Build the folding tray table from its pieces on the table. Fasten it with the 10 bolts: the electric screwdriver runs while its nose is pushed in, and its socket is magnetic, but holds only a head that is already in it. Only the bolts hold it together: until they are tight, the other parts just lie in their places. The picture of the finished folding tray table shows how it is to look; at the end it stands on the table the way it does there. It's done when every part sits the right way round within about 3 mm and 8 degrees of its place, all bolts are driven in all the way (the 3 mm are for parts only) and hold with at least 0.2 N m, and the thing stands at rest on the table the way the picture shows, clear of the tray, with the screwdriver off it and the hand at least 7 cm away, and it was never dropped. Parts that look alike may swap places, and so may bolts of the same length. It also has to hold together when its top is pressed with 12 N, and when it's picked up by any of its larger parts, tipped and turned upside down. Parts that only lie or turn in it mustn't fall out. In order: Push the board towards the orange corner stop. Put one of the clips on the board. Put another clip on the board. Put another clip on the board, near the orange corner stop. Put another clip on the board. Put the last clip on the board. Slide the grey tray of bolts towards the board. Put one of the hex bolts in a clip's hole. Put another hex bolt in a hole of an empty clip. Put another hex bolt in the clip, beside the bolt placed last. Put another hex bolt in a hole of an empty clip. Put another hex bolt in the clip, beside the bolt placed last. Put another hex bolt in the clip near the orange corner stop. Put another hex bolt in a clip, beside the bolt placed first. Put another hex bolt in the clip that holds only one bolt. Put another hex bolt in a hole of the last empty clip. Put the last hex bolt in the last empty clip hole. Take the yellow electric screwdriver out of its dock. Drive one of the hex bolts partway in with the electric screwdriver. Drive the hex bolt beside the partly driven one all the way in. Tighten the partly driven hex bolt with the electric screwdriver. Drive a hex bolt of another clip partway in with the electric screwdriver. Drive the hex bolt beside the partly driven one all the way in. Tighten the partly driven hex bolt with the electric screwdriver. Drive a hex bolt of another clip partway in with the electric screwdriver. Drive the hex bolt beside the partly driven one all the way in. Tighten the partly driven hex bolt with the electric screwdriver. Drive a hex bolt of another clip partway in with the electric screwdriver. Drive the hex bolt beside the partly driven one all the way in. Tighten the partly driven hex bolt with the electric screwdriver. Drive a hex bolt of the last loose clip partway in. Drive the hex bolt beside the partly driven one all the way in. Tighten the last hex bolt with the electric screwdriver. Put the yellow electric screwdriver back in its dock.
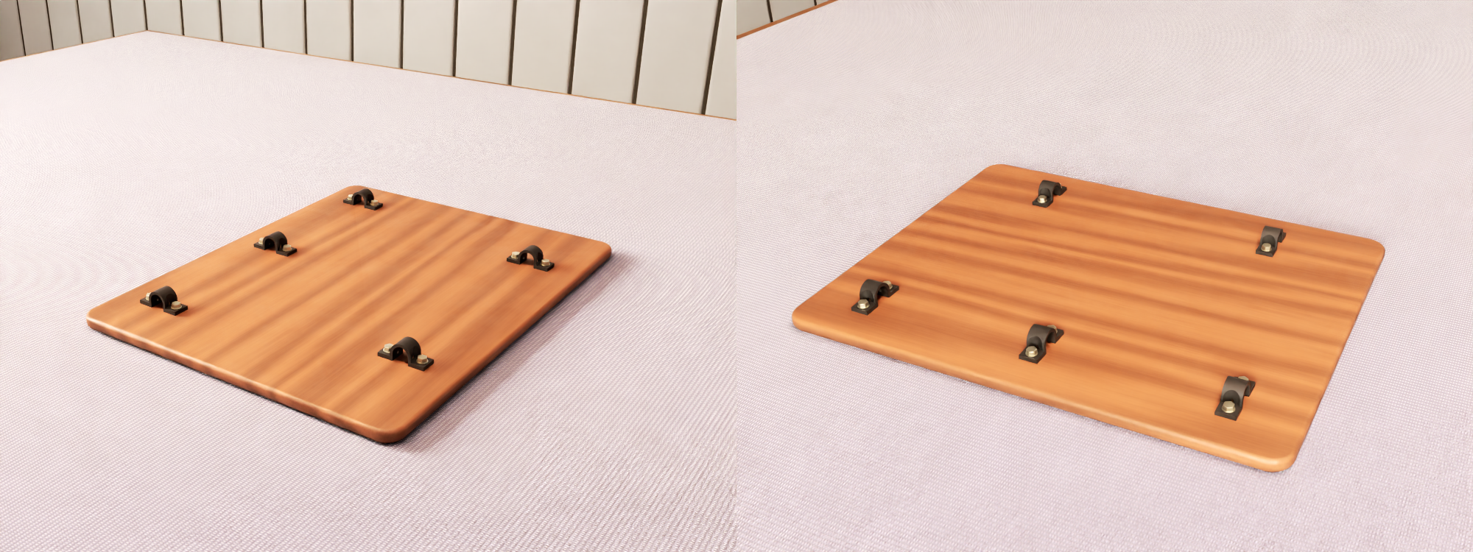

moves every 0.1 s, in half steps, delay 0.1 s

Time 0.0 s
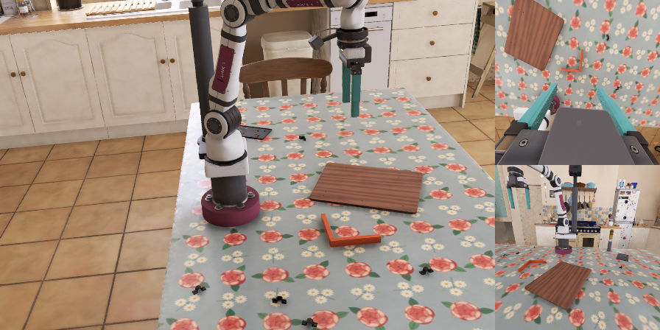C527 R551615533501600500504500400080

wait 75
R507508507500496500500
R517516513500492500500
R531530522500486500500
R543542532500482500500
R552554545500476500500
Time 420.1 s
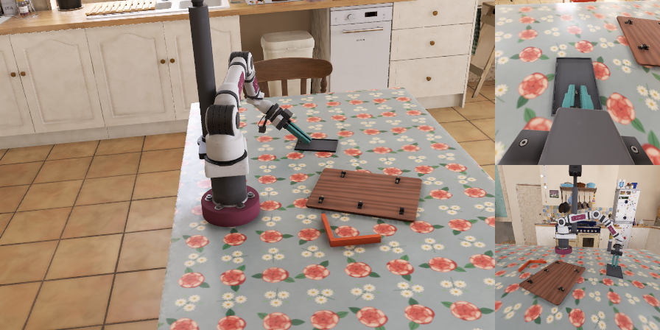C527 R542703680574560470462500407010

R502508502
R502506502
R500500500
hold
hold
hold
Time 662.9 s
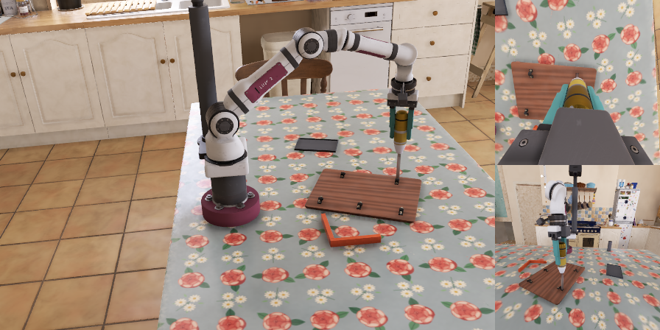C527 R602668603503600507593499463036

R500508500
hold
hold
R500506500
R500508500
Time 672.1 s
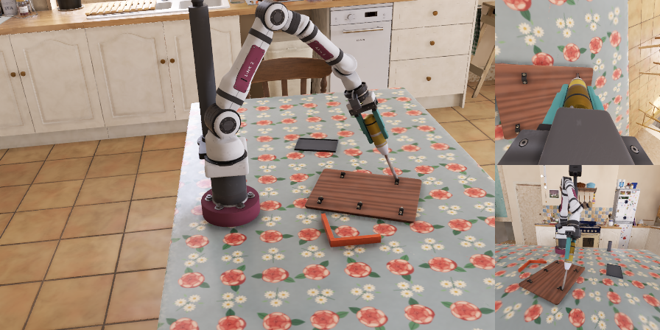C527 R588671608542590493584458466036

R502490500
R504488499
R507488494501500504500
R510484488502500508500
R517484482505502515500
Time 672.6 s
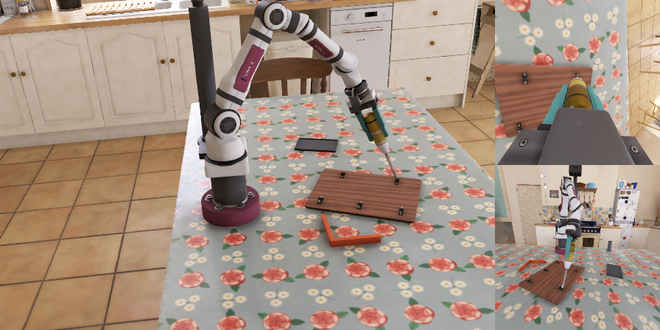C527 R588669608541591492585459466036

R524482479508502519500
R528484476509500525500
R529488474512500530500
R531488471514500530500
R531488471514498528500
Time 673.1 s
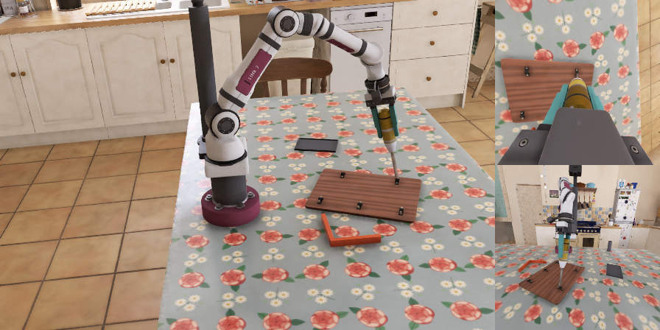C527 R594666602521598499591480463036

R524492477510498520500
R515496485507500515500
R509496492504500507500
hold
hold
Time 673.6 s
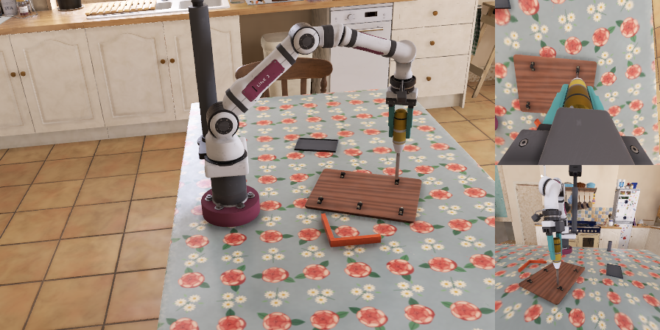C527 R600664597503600507593500463036

hold
hold
R500498500
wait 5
R500498500
R500502502
R500508502
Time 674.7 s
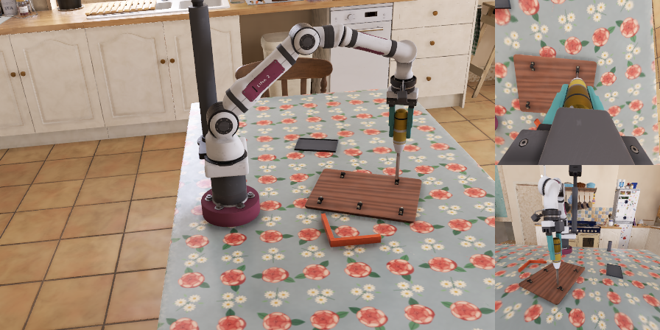C527 R600664597503600507593499463036

R500510502
R500508500
R500508500
R500508500
R500510500
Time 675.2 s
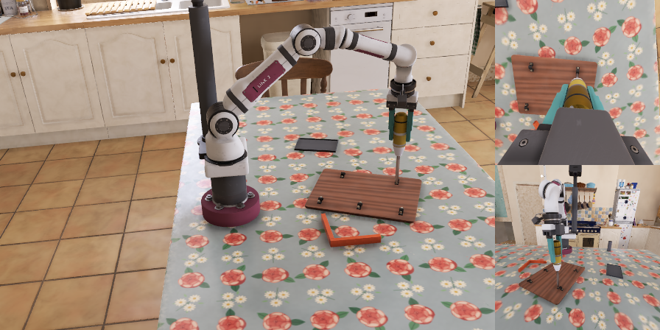C527 R600667597503600507593500463036

R498508500
R498510498
hold
hold
R500506500
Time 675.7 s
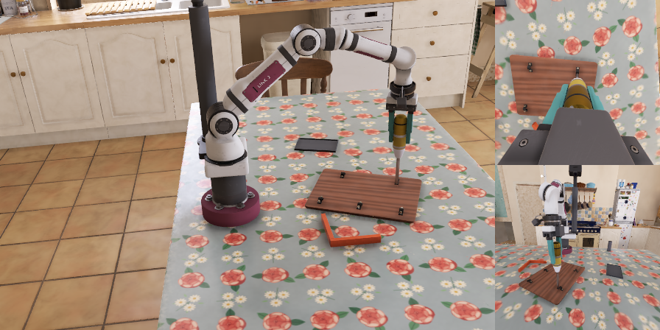C527 R600669597504600508593499463036

R500506500
R498508500
hold
hold
R500506500
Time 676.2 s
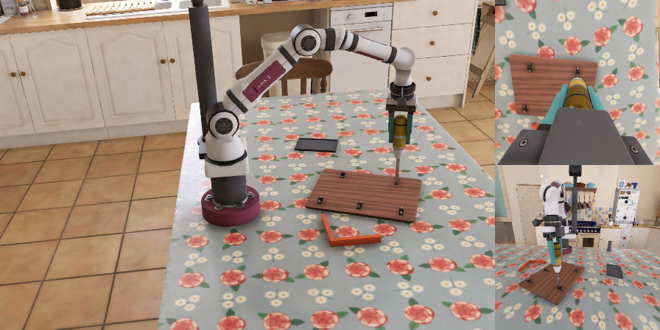C527 R600669597504600507593499463036

hold
R498508500
hold
hold
hold
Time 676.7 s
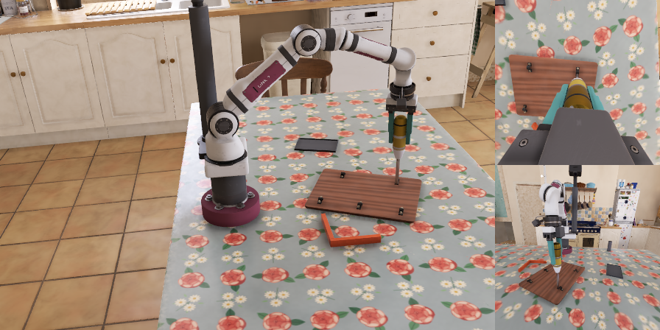C527 R600669597504600507593499463036

hold
R500508500
hold
hold
hold
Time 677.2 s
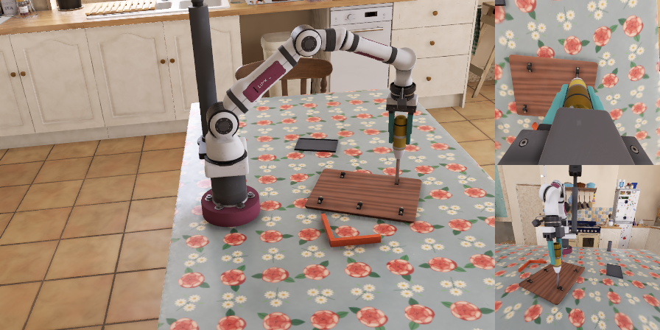C527 R600669597504600507593499463036

hold
hold
hold
hold
hold
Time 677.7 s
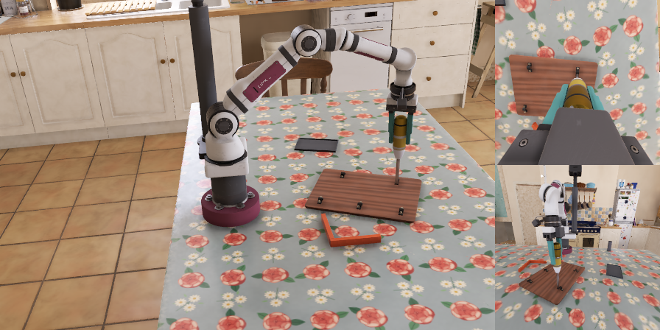C527 R600669597504600507593499463036

hold
hold
hold
hold
hold
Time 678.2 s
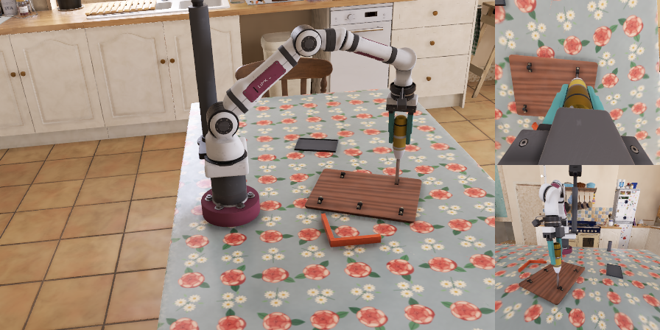C527 R600669597504600507593499463036

hold
hold
hold
hold
hold
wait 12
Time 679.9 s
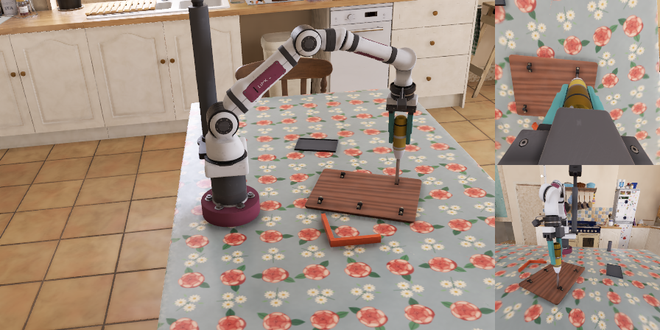C527 R600669597504600507593499463036

hold
hold
hold
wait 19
R498506500
R490500502500500498500
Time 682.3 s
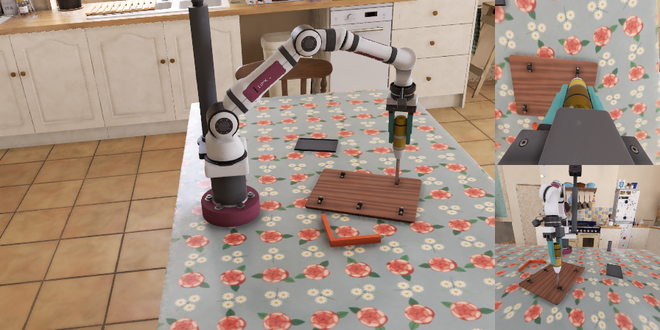C527 R600669597504600507593499463036

R482494504497500495500
R471498508494498491500
R464504512491498487500
R460508512491500486500
R460514512491500486500
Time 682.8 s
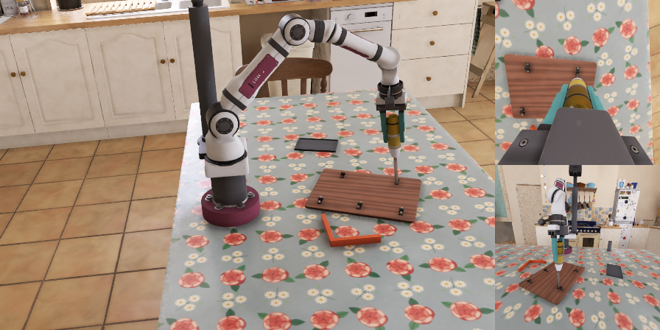C527 R596669599516599503592487464036

R464514512491498487500
R467514511491500487500
R471512508494500489500
R475510505496500491500
R482508504497502495500
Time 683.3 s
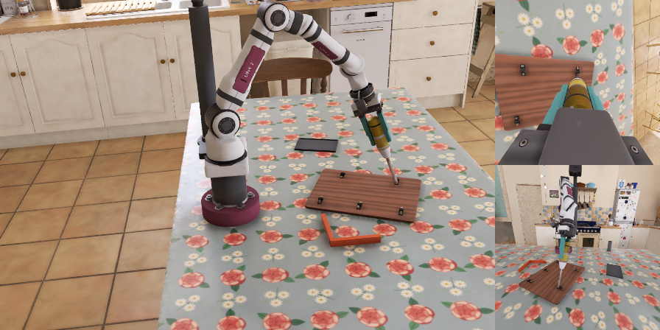C527 R588671602538592494586462466036

R492506502500502500500
R496496501500502502500
R498490500
R502488500
R504488497
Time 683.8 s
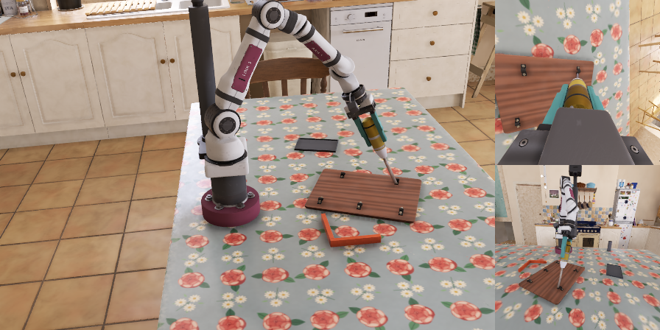C527 R585671603542590493584458466036

R505482487500500502500
R507476472501500506500
R509476453504500511500
R512476438505502515500
R513480426506502517500
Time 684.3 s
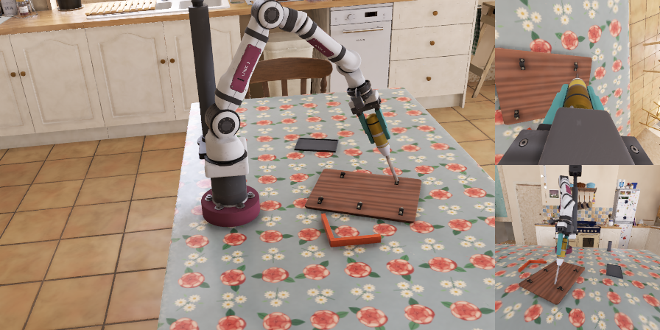C527 R587666597538592494586463466036

R510482418506500519500
R506482411508500521500
R504484407509500523500
R499494406509500523500
R495498407509500523500
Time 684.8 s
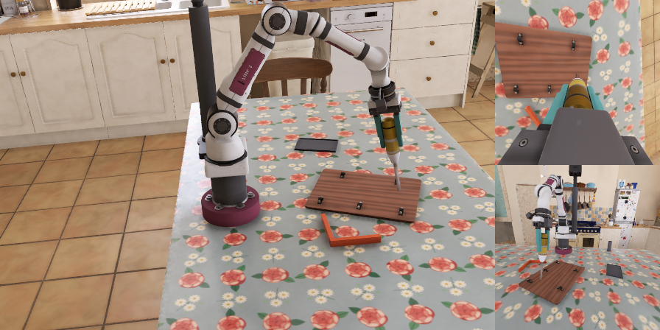C527 R590662575520598501591482463036

R492504420506500519500
R491508436505500515500
R494512460502500510500
R496510482
R497504495
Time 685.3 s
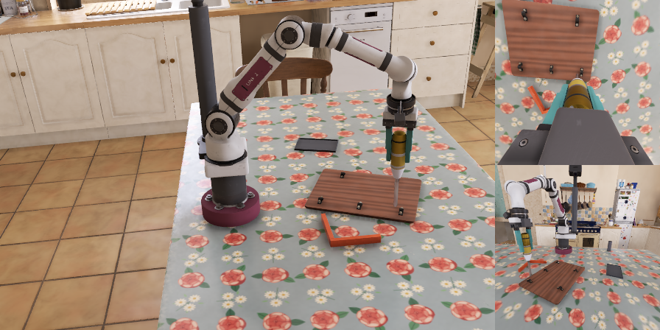C527 R588664557504600508593499463036

hold
hold
hold
hold
hold
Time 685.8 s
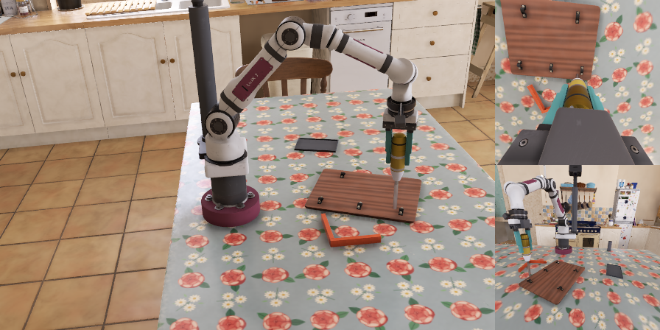C527 R588664556504600507593499463036

hold
hold
hold
hold
hold
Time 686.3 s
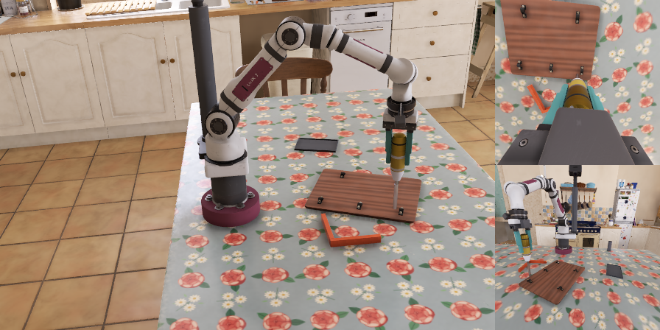C527 R588664556504600507593499463036

hold
hold
R502498500
R505500497
R509502496
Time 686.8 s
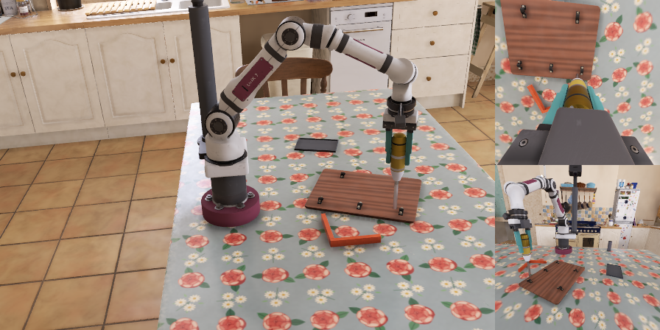C527 R588664556504600507593499463036

R515504493
R517502492
R513502493
R507500496
hold
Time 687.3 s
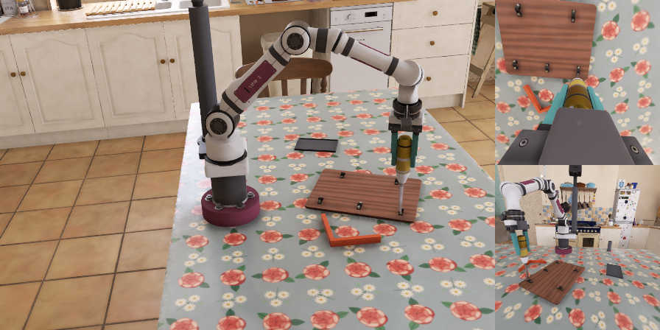C527 R592666555504600507593499463036

R502498500
hold
hold
hold
hold
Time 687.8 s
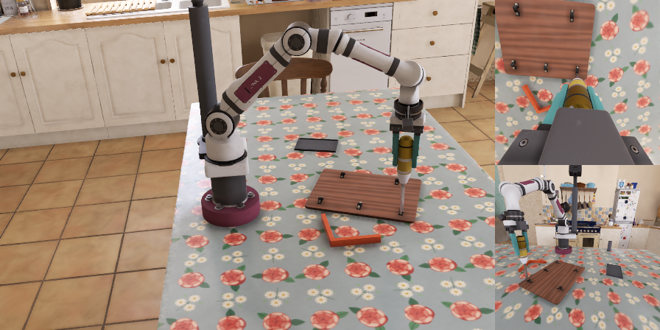C527 R592666555504600507593499463036

hold
hold
hold
hold
hold
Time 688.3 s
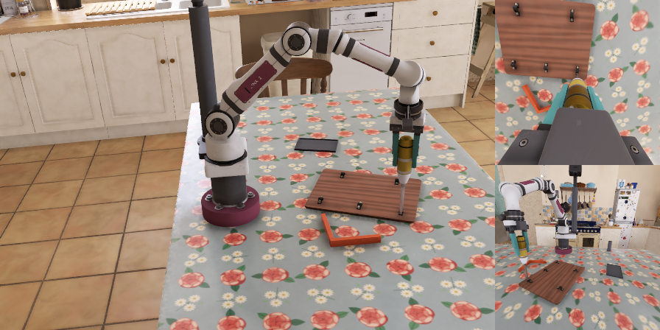C527 R592666555504600507593499463036

hold
R500500500
hold
R500500502
hold
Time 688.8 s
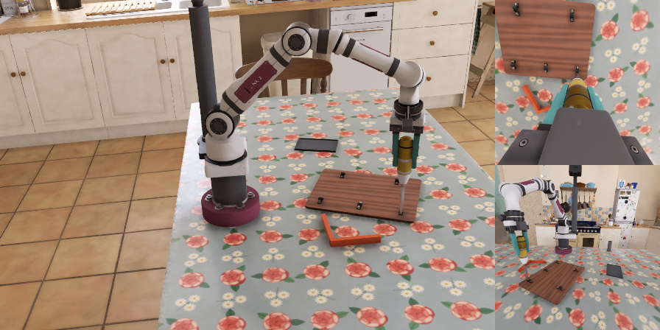C527 R592666555504600507593499463036

hold
R500500500502500500500
hold
hold
hold
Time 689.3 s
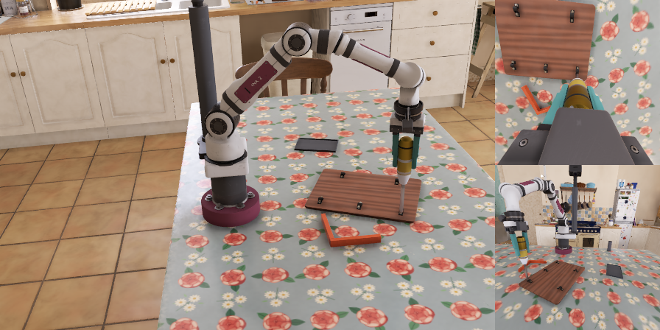C527 R592666555504600508593499463036

R500500500
hold
R500500502
hold
hold
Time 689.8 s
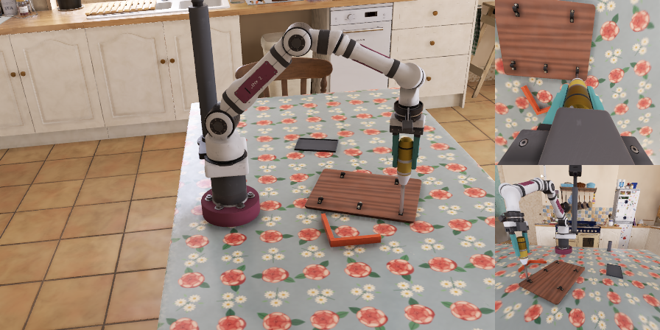C527 R592667555504600508593499463036

R500500500
hold
hold
hold
R500500502
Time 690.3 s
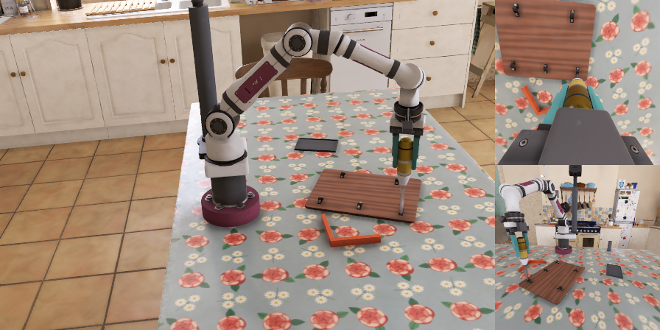C527 R592667555504600508593499463036

hold
hold
R502500500
hold
hold
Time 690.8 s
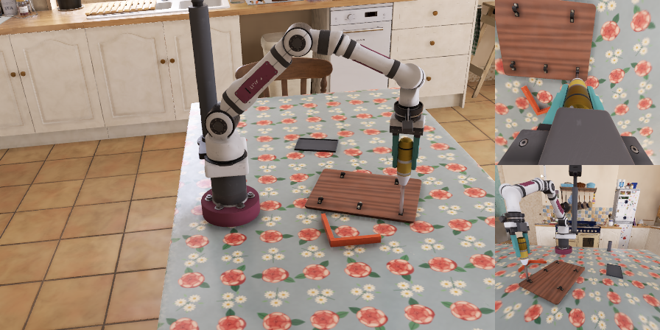C527 R592667555503600507593500463036

hold
hold
hold
hold
hold
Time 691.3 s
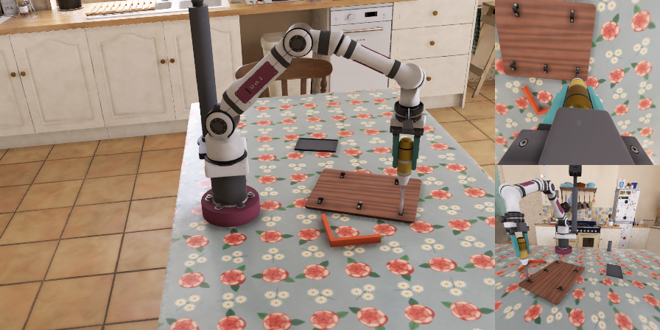C527 R592667555503600508593500463036

hold
hold
hold
R500500500
R500500498
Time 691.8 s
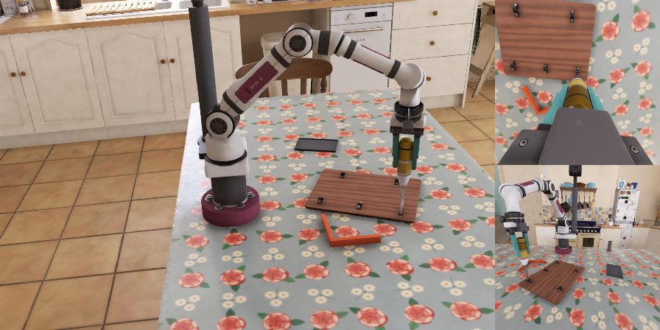C527 R592667555503600508593500463036

hold
hold
hold
R500500498
hold
hold
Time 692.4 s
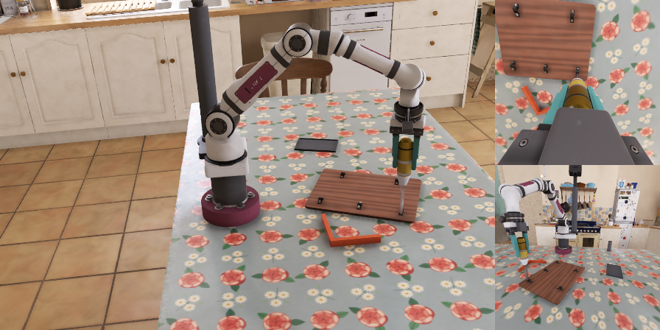C527 R592667555504600508593500463036

R502500498
hold
hold
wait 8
R500498500
hold
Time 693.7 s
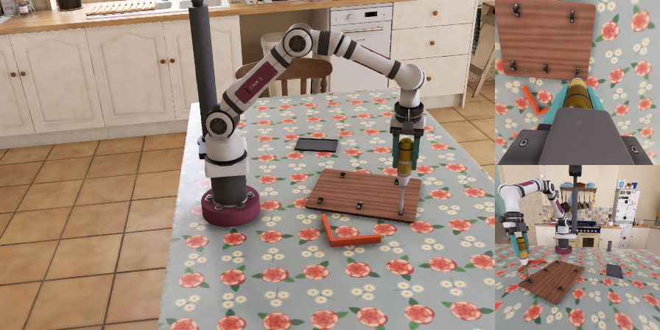C527 R592667555504600509593500463036

R500498502
hold
R498500502
hold
R496498501
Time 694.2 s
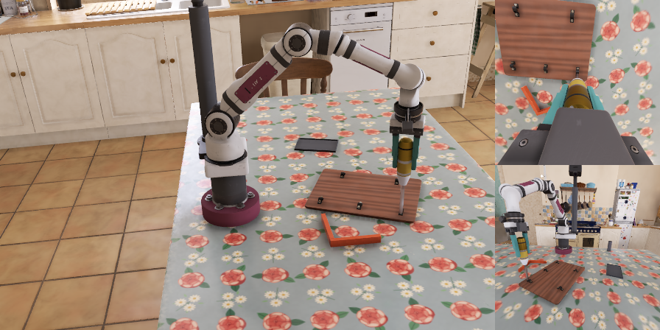C527 R592667555504600508593499463036

hold
R498500498
R499500496
R501500496
R502498498
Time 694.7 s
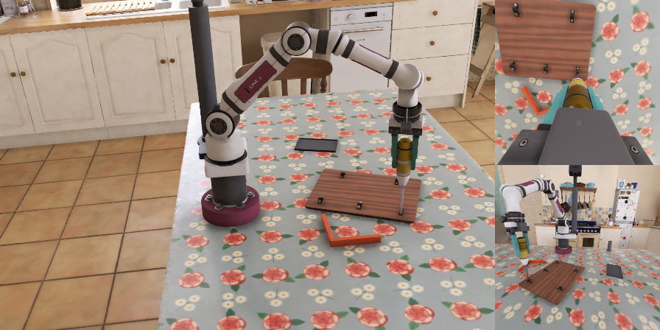C527 R592667555505600508593499463036

R502500500
hold
R500500500
R498498500
hold
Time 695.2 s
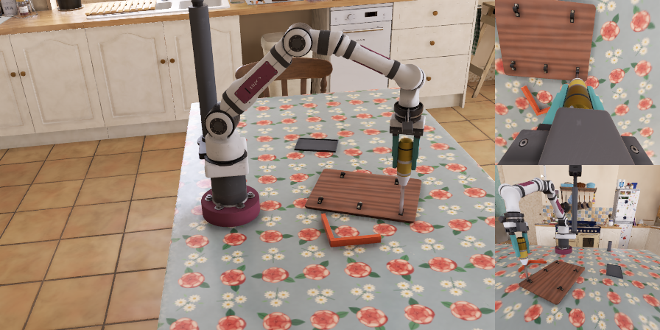C527 R592667555504600508593499463036

hold
R500500500
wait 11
R502500498
R502498498
R502498500
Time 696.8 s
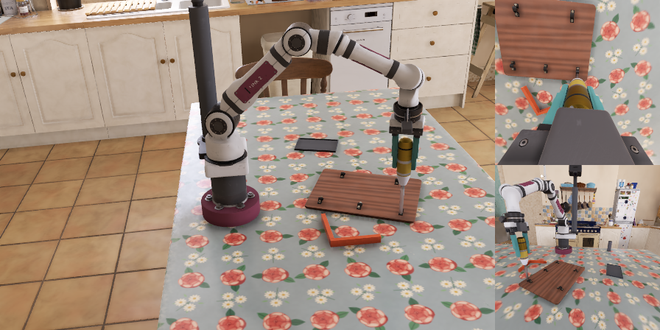C527 R592667555504600508593499463036

hold
R500500502
R498500502
R496498503
R496498501
